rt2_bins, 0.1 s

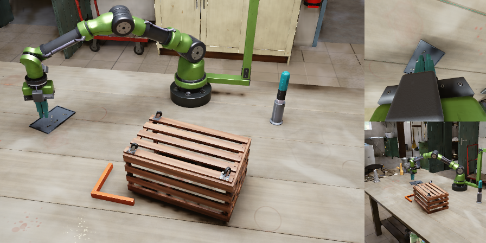R 291 -490 69, 2 -7 -100, 38 -92 7, 6. Camera 1207 174 805, -78 -14 -61, -16 99 -1

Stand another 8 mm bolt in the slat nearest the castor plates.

0 133 144 137 121 125 117 245
